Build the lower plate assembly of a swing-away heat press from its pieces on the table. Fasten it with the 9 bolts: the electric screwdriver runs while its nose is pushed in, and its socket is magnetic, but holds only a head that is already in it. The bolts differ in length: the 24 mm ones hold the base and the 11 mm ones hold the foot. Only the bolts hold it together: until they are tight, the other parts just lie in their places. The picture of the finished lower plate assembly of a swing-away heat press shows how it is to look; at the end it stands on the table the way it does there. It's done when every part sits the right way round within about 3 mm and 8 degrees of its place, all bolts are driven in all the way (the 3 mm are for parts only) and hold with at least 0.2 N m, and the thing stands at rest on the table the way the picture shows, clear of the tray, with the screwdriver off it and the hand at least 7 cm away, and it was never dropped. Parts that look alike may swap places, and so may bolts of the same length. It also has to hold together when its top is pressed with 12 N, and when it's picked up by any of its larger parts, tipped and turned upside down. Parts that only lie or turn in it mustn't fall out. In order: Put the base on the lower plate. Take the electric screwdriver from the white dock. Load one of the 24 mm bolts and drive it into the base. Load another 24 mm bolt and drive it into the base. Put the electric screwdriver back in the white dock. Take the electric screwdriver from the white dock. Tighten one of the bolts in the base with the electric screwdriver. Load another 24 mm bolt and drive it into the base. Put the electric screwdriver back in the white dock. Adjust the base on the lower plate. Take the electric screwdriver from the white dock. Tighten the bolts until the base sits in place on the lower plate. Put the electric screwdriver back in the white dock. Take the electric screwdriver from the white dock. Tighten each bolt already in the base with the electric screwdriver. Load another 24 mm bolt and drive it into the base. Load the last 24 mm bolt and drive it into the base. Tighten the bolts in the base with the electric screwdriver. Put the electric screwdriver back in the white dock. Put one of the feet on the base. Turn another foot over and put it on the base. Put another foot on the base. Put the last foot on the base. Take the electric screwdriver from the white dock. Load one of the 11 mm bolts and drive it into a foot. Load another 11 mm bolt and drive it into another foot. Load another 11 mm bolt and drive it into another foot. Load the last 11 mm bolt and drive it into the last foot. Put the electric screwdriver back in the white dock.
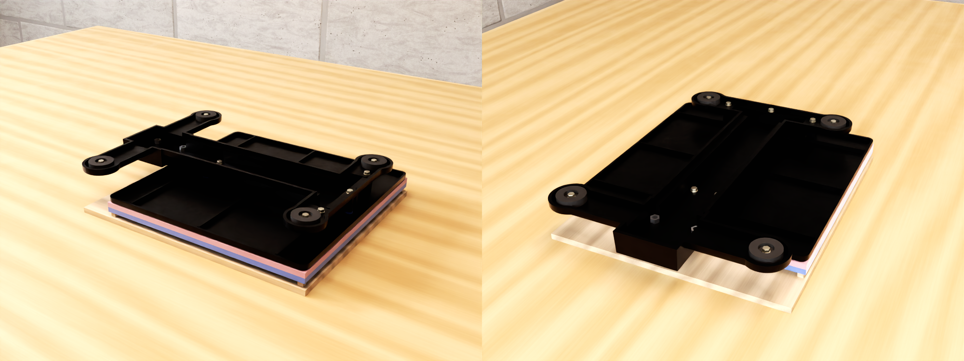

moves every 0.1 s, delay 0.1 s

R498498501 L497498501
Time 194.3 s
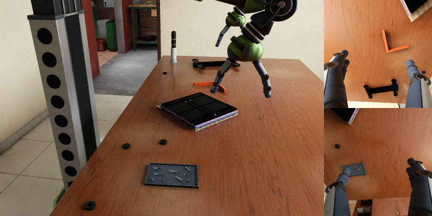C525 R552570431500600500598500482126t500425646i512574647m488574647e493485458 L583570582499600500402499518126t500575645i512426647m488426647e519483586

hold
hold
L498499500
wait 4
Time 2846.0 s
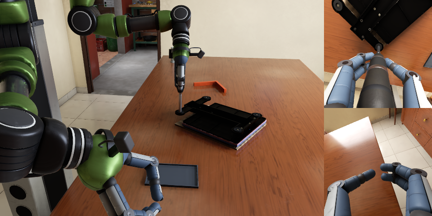C525 R495580331573566483465515408010t500486630i512513631m488513631e414530401 L513587488499600502498502400018t500520645i512484646m488486645e428530505

hold
hold
hold
hold
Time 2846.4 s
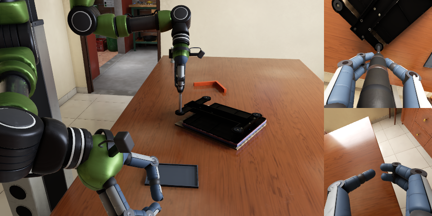C525 R495580331573566483465515408010t500486630i512513631m488513631e414530401 L513587488499600502498502400018t500520645i512484646m488486645e428530505

hold
hold
L499501501
L499499500
L499494500
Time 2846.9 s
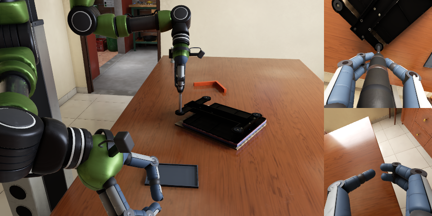C525 R495580331573566483465515408010t500486630i512513631m488513631e414530401 L513587488499600502498502400018t500520645i512484646m488486645e428530505

L499489500
L499481500
L499474500
L499474500
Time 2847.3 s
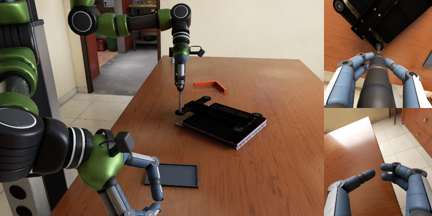C525 R495580331573566483465515408010t500486630i512513631m488513631e414530401 L513583488498600502498502400019t500520645i512484646m488486645e428530505

L499479501
L500487501
hold
hold
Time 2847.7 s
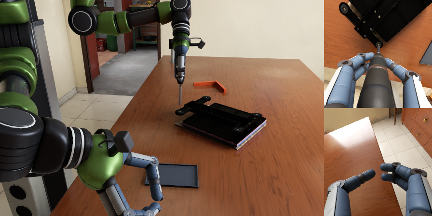C525 R495579331573566483465515408010t500486630i512513631m488513631e414530401 L513578488499600502498502400019t500520645i512484646m488486645e428530505

L499498500
hold
hold
hold
hold
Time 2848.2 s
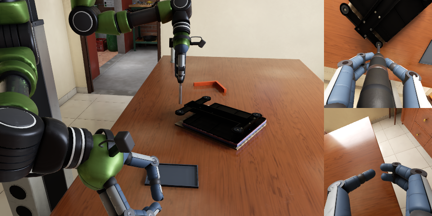C525 R495579331573566483465515408010t500486630i512513631m488513631e414530401 L513577488498600502498502400019t500520645i512484646m488486645e429530505

hold
Lm500520490
hold
hold
hold
hold
hold
hold
hold
hold
hold
hold
hold
hold
hold
hold
hold
hold
hold
hold
hold
hold
hold
hold
hold
hold
hold
hold
hold
hold
hold
hold
hold
hold
hold
hold
hold
hold
hold
hold
hold
hold
hold
hold
hold
hold
hold
hold
hold
hold
hold
hold
hold
hold
hold
hold
hold
hold
hold
hold
Li500527487
hold
hold
hold
hold
hold
hold
hold
hold
hold
hold
hold
hold
hold
hold
hold
hold
hold
hold
hold
hold
hold
hold
hold
hold
hold
hold
hold
hold
hold
hold
hold
hold
hold
hold
hold
hold
hold
hold
hold
hold
hold
hold
hold
hold
hold
hold
hold
hold
hold
hold
hold
hold
hold
hold
hold
hold
hold
hold
hold
hold
hold
hold
hold
hold
hold
hold
hold
hold
hold
hold
hold
hold
hold
hold
hold
hold
hold
hold
hold
hold
hold
hold
hold
hold
hold
hold
hold
hold
hold
hold
hold
hold
hold
hold
hold
hold
hold
hold
Lm500521490
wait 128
B500505500
B500514500
B500525500
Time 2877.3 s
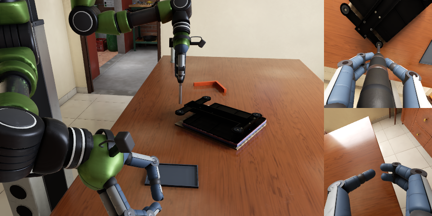C525 R495580332573566483465516408010t500486630i512513631m488513631e414530402 L513577488498600502498502400019t500520645i512483646m488486645e429530506

B500535500
B501545500
B501553499
B501559499
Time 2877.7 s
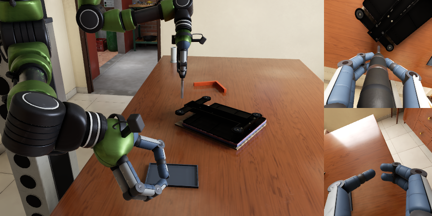C525 R499580351573566483465515408010t500486630i512513631m488513631e418530422 L517577507498600502498502400019t500520645i512483646m488486645e433530525

B500564500
B500567500
B501568499
B501567499
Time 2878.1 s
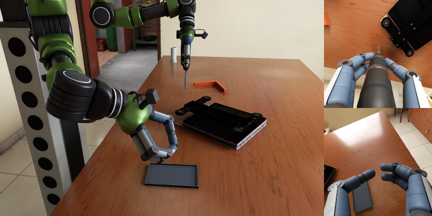C525 R504580377573566483464515408010t500486630i512513631m488513631e423530448 L523577534498600502498502400019t500520645i512483646m488486645e438530552

B501564500
B500560500
B501554500
B500546500
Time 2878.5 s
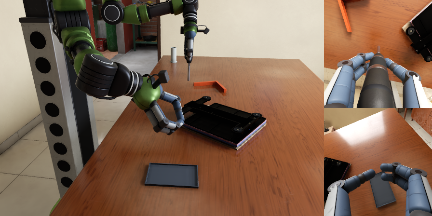C525 R510579403573566483464515408010t500486630i512513631m488513631e428530473 L528577560498600501498501400019t500520645i512483646m488486645e443530577

B500536500
B500527499
B501516499
hold
